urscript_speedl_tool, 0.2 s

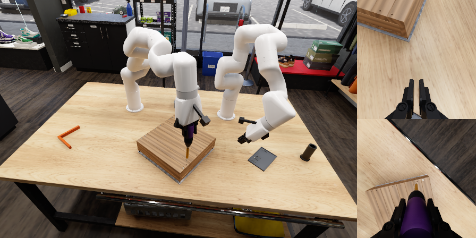R 56 502 556, 11 98 -14, -80 0 -59, 36. L 361 700 710, -49 85 18, 35 1 94, 8. Camera 807, 2 63 78, 100 -3 0

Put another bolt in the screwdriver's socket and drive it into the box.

speedl(in_tool([0.007, 0.016, 0.027, -0.01, -0.03, -0.04]), a=5) # right
rq_move(255) # right
speedl(in_tool([-0.220, 0.106, -0.035, -0.22, -1.09, 0.55]), a=5) # left
rq_move(229) # left
